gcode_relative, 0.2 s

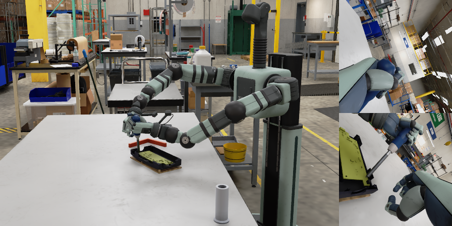R 684 -108 84, 23 23 -95, 67 66 33, 4, tips 14 28 90, 15 51 92, 5 37 62, -8 34 56. L 734 9 219, 40 -76 51, -92 -36 17, 0, tips 31 -53 87, 16 -30 65, 5 -27 63, -7 -23 59. Base. Camera 1300 1561 589, -43 -88 -22, -90 44 -1

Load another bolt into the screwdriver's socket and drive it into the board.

T1 G91 G1 X0.0 Y0.0 Z0.0 A0.0 B0.0 C0.0 S3.7
